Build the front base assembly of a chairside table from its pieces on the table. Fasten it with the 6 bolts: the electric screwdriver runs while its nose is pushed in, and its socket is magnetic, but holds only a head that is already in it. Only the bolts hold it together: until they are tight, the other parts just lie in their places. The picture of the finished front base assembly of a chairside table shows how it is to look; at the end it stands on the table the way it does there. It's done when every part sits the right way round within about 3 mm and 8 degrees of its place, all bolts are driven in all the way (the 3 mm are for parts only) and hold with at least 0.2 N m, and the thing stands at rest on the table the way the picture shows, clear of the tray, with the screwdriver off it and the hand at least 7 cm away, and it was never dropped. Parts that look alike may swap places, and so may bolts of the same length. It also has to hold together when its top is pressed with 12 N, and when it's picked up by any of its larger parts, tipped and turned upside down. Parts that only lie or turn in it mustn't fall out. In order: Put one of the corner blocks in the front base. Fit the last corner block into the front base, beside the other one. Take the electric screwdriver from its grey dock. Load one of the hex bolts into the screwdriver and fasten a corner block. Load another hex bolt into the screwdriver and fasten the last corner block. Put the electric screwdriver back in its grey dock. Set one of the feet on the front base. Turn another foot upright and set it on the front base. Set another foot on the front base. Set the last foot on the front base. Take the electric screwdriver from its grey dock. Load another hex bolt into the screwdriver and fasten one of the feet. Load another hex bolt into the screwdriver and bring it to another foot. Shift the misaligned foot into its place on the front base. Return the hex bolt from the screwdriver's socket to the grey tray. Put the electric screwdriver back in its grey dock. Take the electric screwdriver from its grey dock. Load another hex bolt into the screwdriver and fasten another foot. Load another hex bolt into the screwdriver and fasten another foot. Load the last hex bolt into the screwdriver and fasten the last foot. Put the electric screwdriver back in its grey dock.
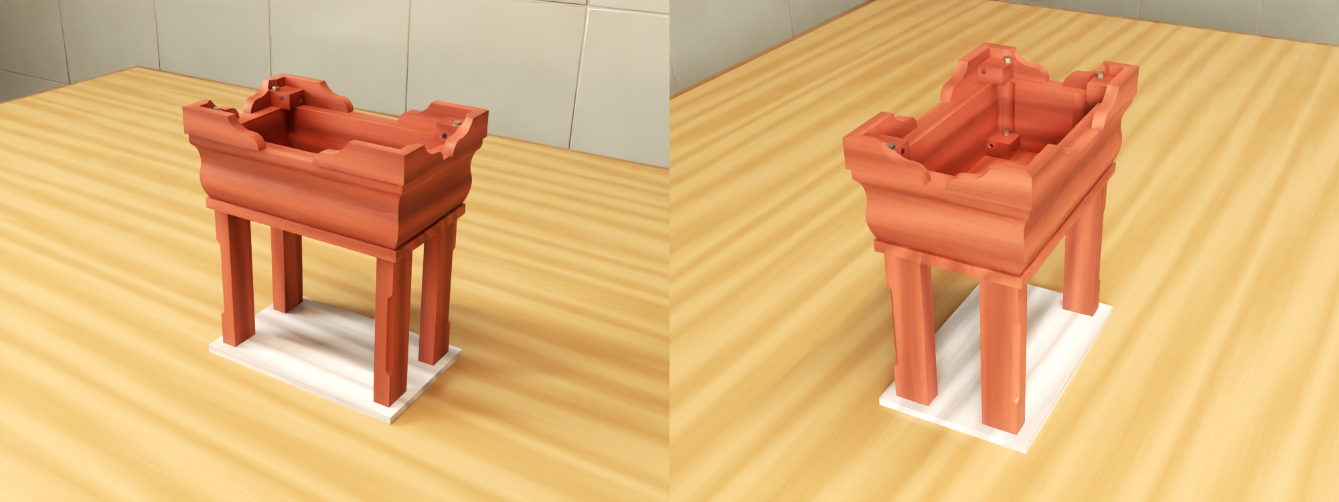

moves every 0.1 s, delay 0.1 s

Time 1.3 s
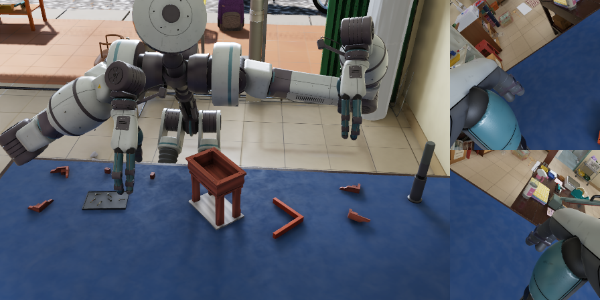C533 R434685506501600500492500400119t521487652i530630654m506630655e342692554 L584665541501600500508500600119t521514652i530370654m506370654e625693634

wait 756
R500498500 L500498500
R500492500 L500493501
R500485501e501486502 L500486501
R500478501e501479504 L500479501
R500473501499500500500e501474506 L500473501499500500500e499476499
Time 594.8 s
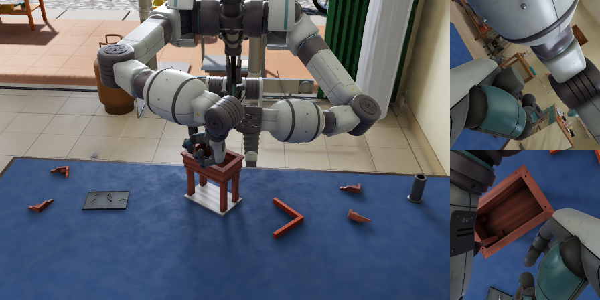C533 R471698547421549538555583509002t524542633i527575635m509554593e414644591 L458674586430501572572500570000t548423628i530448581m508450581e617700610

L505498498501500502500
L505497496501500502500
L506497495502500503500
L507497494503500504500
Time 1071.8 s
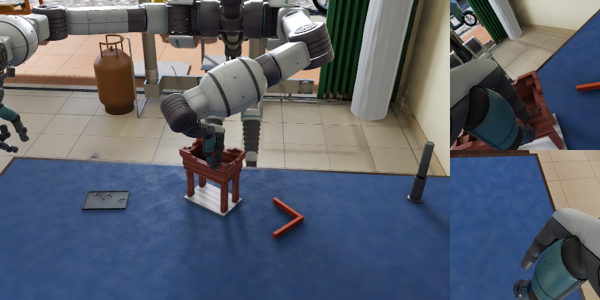C533 R347679535542588521441544432008t522538653i523579655m509555593e344631656 L490707549511599495452500412000t522455653i525432655m509444579e561624577

R500500500 L500502500
L501502500
L500502500
L500502500
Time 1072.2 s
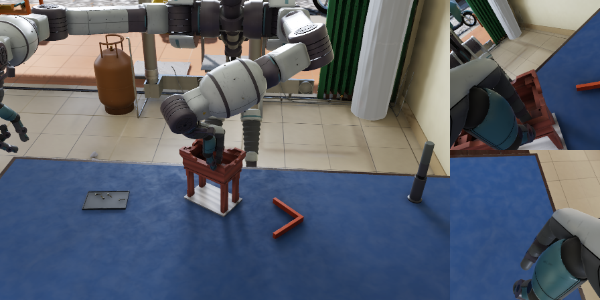C533 R347679535542588521441544432008t522538653i523579655m509555593e344631656 L490708549511599495452500412000t522455653i525432655m509444579e561624577

L500502500
L500502500
L500503500
hold
L500500500i502511496
hold
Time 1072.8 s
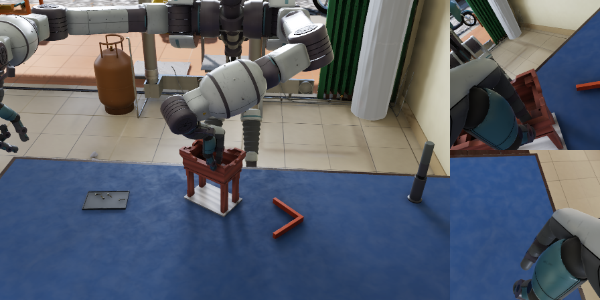C533 R347679535542588521441544432008t522538653i523579655m509555593e344631656 L490708549511599495452500412000t522455653i525432655m509444579e561624577

hold
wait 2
Lt502489496
hold
hold
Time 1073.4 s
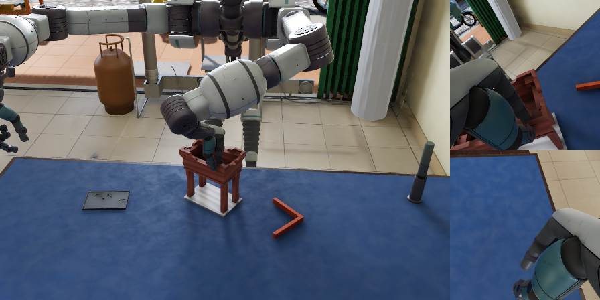C533 R347679535542588521441544432008t522538653i523579655m509555593e344631656 L490708549511599495452500412000t522455653i525432655m509444579e561624577

hold
Lt502489497
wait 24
Lt501494498i500505498
Lt499500500i500501500
Lt500501500i500499500
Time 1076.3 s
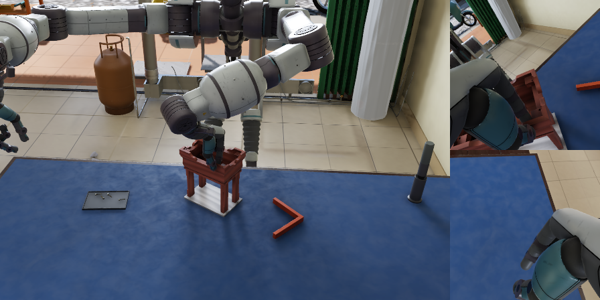C533 R347679535542588521441544432008t522538653i523579655m509555593e344631656 L490708549511599495452500412000t522456653i525431655m509444579e561624577

hold
Lt500501500i500499500
hold
Lt501505500i500495500m500500501
Lt500507500i499490499m500501506
Lt500505500i499492499m500500507
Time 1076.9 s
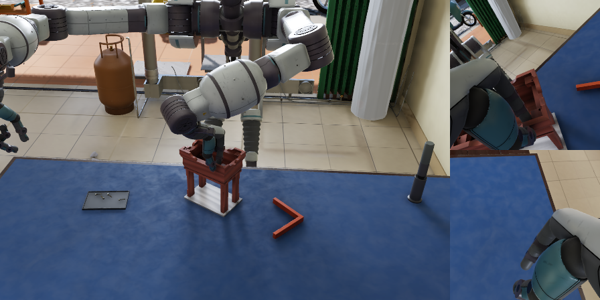C533 R347679535542588521441544432008t522538653i523579655m509555593e344631656 L490708549511599495452500412005t522461653i525426655m509445581e561624577

Li499496500m500501505
Lt500499500m500502505
Lm500502505
L499496500
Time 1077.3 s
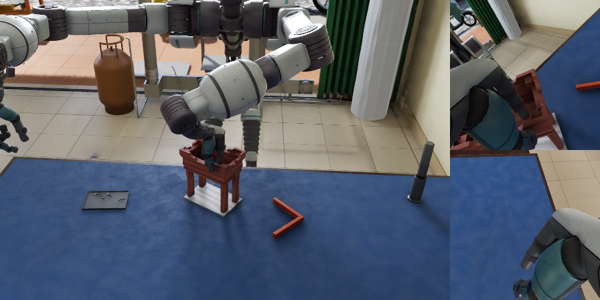C533 R347679535542588521441544432008t522538653i523579655m509555593e344631656 L490708549511599495452500412008t522462653i524422655m509447589e561624577

L498489501m500500503
L495483502m499499502
L490482502
L486485502m500499502e486493501
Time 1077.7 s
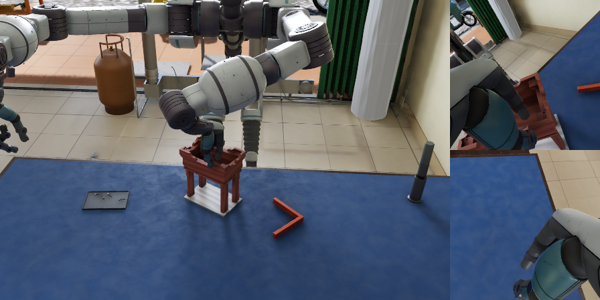C533 R348679535542588521441544432008t522538653i523579655m509555593e344631656 L488702550510599494452500412008t522462653i524422655m508446592e560622577

Re500500500 L485490501
L488494500e487496501
Re500507499 L495502501501500499500
L498495498
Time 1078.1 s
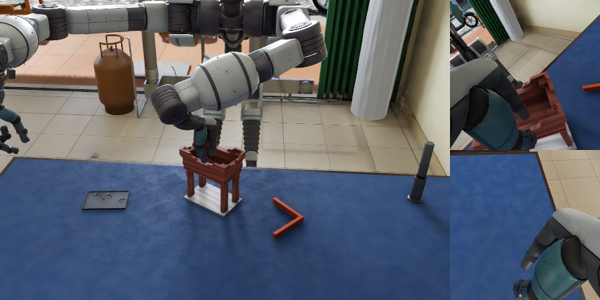C533 R347677534542588520441544432008t522538653i523579655m509555593e344629656 L483698549511599494452500412008t522462653i524422655m509446593e556620578

hold
hold
hold
hold
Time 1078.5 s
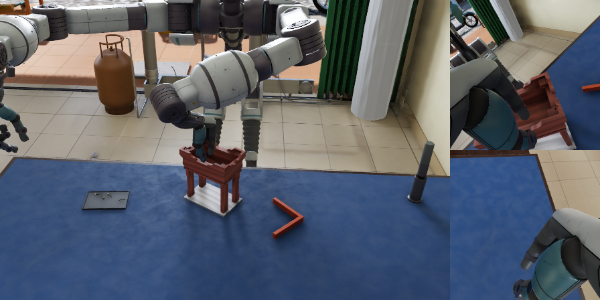C533 R347679535542588521441544432008t522538653i523579655m509555593e344631656 L483699550511599495452501412008t522462653i524422655m509446593e555621578

hold
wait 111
L500496500
L500486500
L499475500
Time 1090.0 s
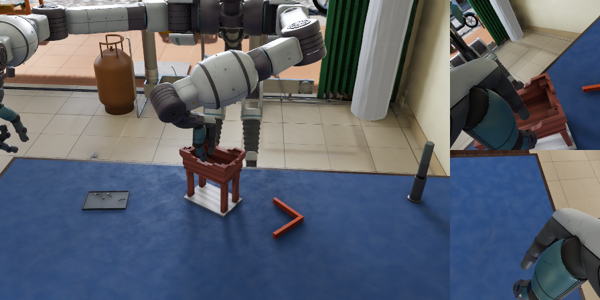C533 R347679534542588521441544432008t522538653i523579655m509555593e344631656 L483697550511599495452501412008t522462653i524422655m509446593e556620578

L500467500e501482503
L500466500
L500467500e501482504
L499471499
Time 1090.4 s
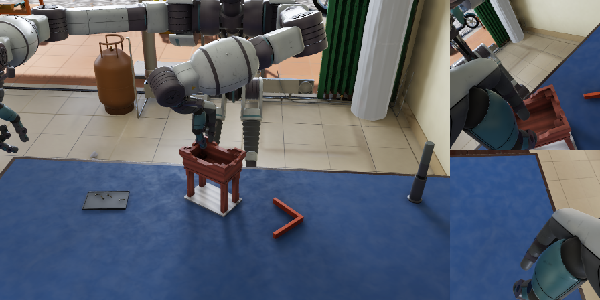C533 R347679535542588521441544432008t522538653i523579655m509555593e344631656 L483684550511599495452501412008t522462653i524422655m509446593e556613579

L500477500
L501486501
L500492500
Le499496501
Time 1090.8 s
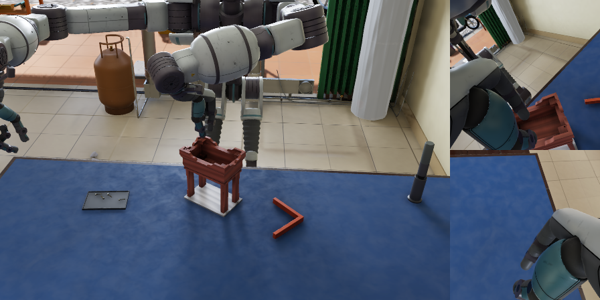C533 R347679535542588521441544432008t522538653i523579655m509555593e344631656 L483676550511599495452501412008t522462653i524422655m509446593e557610580

Re500501500
hold
hold
hold
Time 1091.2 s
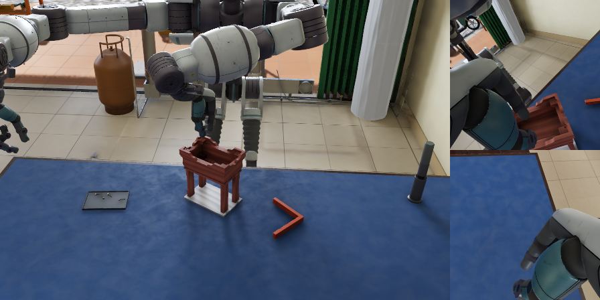C533 R347679535542588521441544432008t522538653i523579655m509555593e344631656 L483677550511599495452501412008t522462653i524422655m509446593e556610580

hold
hold
L501500499
L504500497498498500500
L508500495497495500500
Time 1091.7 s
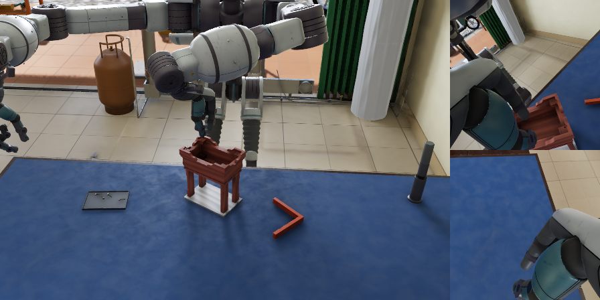C533 R347679535542588521441544432008t522538653i523579655m509555593e344631656 L483676550511599495452501412008t522462653i524422655m509446593e557610580

L512499492495492499500
L516499489494489499500
L519499487492487499500
L524499485491484499500
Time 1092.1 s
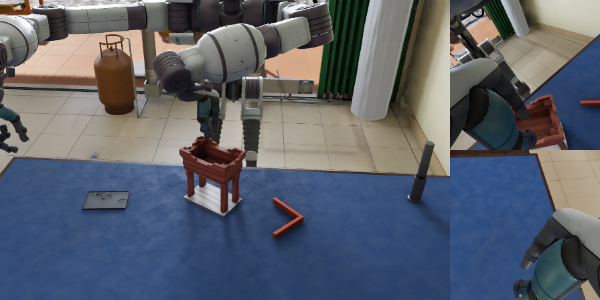C533 R347679535542588521441544432008t522538653i523579655m509555593e344631656 L489676546514598489464494407008t522462653i524422655m509446593e563609580

L528498484490481498500
L531498483489478498500
L534498482489477498500e536500505
Re500500500 L538498481488475499500
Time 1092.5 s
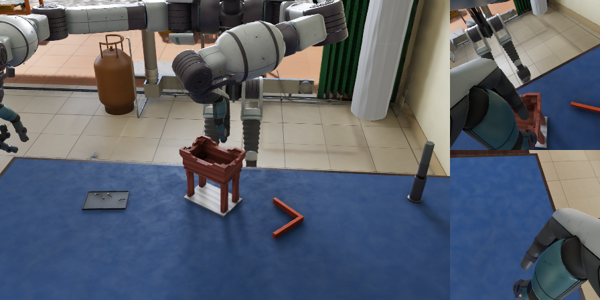C533 R347679535542588521441544432008t522538653i523579655m509555593e344630656 L500676539521595479490480402008t522462653i524422655m509446593e576608582

L541498481488472499500
L543503483488469499500
L543493481487468500500
L546496484488467501500
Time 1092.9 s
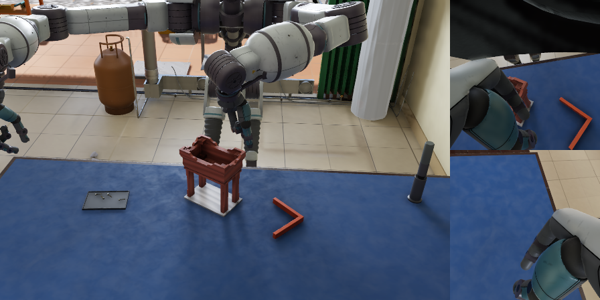C533 R347678534542588521441544432008t522538653i523579655m509555593e344631656 L517674530532591473529463411008t522462653i524422655m509446593e593607586

L548499485489466502500
L548497486489464503500
L548497487489464504500
L548497488490464505500
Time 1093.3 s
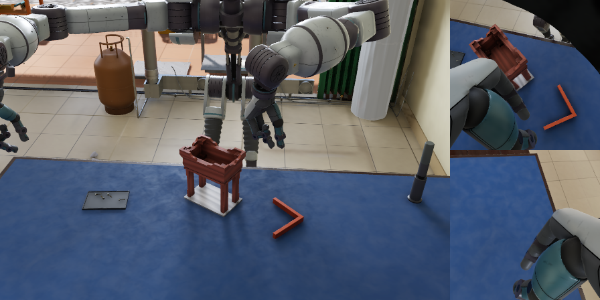C533 R347679535542588521441544432008t522538653i523579655m509555593e344631656 L537674525543588477567453443008t522462653i524422655m509446593e612608594

L547497490491463506500
L546497492491463507500
L545497493492465508500
L543497493493466509500
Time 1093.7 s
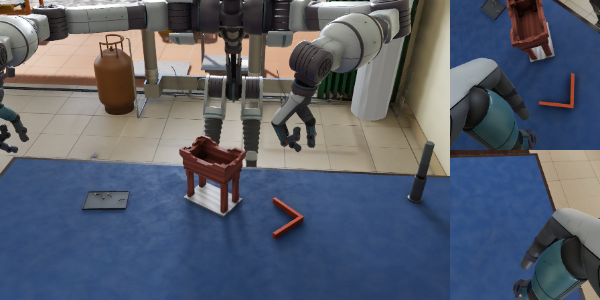C533 R347679535542588521441544432008t522538653i523579655m509555593e344631656 L556673521544589489589455491008t522462653i524422655m509446593e631611605

L541497494493467510500
L540496495494468510500
L538495496494470511500
L535495497495472511500
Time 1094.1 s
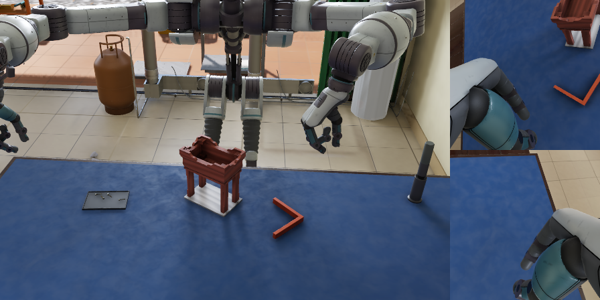C533 R347679534542588521441544432008t522538653i523579655m509555593e344631656 L572671519534594500588468536008t522462653i524422655m509446593e645615617

L533495498495474511500
L530495499495476511500
L528495499496479510500
L525495499496481509500
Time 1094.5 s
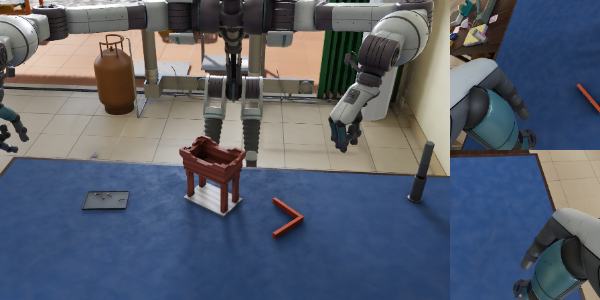C533 R347679535542588521441544432008t522538653i523579655m509555593e344631656 L585669518518598503572485568008t522462653i524422655m509446593e655619628

L522495499497484509500
L519496500497486508500
L516497501498489507500e510503517
Re500500500 L512498501498491505500
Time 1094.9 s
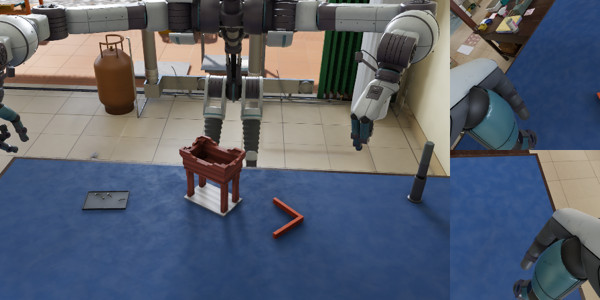C533 R347679535542588521441544432008t522538653i523579655m509555593e344631656 L593668518505600502556495583008t522462653i524422655m509446593e661622636

L508498500499494504500e505502509
Re500495501 L504495499499496502500
L503503501500498501500
hold
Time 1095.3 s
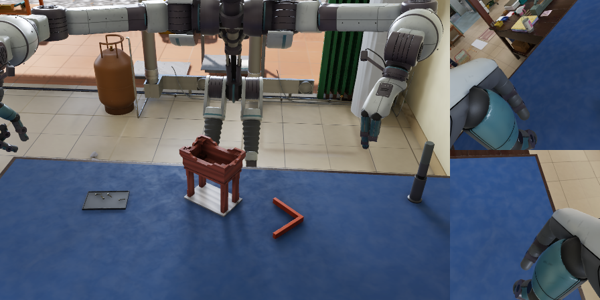C533 R347679535542588521441544432008t522538653i523579655m509555593e344631656 L596667518500600501549499587008t522462653i524422655m509446593e662622639

hold
hold
hold
hold
hold
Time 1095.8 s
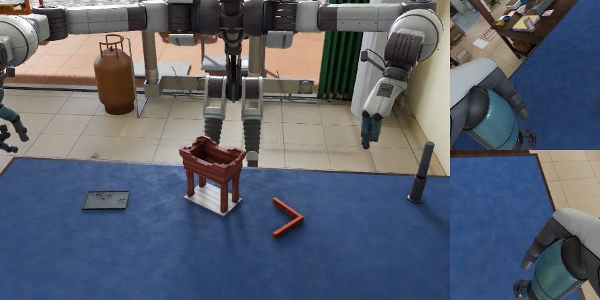C533 R347679535542588521441544432008t522538653i523579655m509555593e344631656 L596667518500600500549500587008t522462653i524422655m509446593e663622639

B500502500
B500507500
B500513500
B500519500
B500524500
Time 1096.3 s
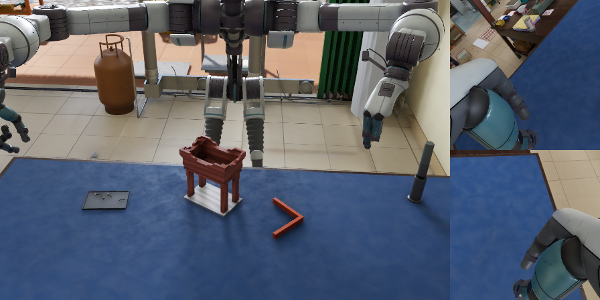C533 R350679534542588521441544432008t522538653i523579655m509555593e348631656 L598667517500600500549499587008t522462653i524422655m509446593e667622639

B500528499
B500531499
B500534499
B500537500
